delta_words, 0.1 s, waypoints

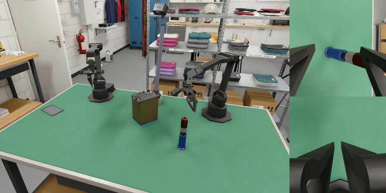R -337 506 1151, 3 96 -26, -99 -1 -15, 9. L 277 551 919, 11 76 -64, -35 -57 -74, 62. Camera 1507, 0 45 89, 100 0 0

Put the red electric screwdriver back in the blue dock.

R down 1 tipaway 1 L right 10 up 7 away 9 tipaway 5 ccw 10 tipleft 9
